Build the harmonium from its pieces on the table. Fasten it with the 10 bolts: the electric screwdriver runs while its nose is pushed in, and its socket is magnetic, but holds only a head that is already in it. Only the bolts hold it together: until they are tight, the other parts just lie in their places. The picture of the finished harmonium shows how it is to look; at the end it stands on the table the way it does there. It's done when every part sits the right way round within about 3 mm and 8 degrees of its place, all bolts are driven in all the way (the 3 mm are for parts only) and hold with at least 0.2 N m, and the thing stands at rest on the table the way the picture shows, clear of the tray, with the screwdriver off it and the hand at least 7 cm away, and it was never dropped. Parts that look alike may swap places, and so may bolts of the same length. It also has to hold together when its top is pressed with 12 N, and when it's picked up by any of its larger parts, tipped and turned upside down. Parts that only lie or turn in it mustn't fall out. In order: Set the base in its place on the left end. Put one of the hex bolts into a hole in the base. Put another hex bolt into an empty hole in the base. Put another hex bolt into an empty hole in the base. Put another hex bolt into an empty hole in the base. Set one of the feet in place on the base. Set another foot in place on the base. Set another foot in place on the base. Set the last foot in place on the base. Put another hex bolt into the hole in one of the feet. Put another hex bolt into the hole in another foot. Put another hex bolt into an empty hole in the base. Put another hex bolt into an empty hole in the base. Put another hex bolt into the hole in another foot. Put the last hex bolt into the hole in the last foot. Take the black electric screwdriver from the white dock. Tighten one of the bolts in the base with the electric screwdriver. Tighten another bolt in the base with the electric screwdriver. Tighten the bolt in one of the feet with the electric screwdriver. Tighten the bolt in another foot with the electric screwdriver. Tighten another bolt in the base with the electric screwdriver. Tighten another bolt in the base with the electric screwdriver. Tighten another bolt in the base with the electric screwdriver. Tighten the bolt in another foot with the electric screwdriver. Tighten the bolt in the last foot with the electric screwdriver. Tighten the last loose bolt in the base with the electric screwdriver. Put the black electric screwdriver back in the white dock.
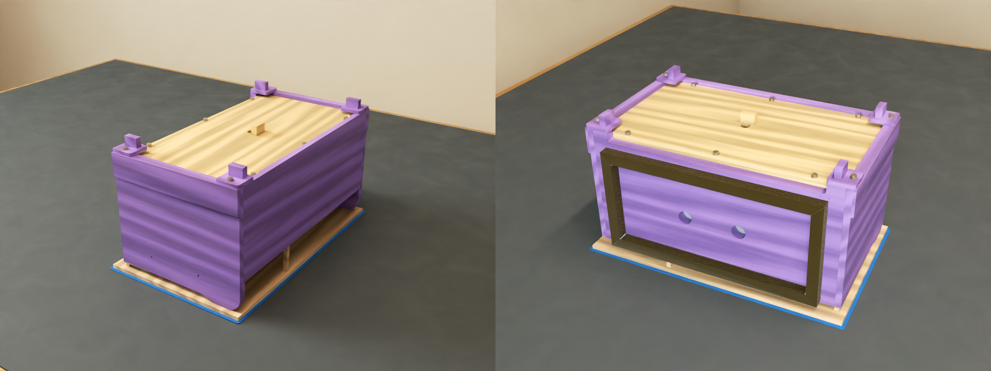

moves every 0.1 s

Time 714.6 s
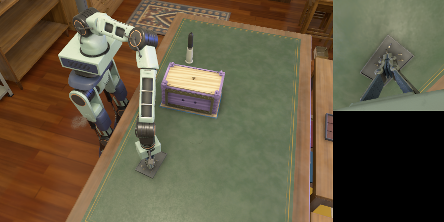C550 R478803419500600499411500455000e475675486

R502499496
R500495499
R499492501
R499490502
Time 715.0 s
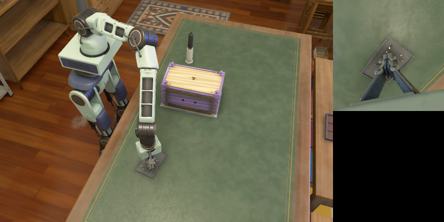C550 R478802418500600499410500455000e475675486

R500492502
hold
hold
hold
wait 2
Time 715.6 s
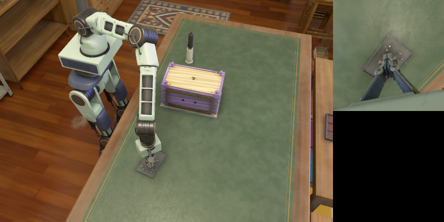C550 R478799419500600499411500455000e475673487

hold
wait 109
R500497500499499499500
R500493499498498498500
R500484498497496494500
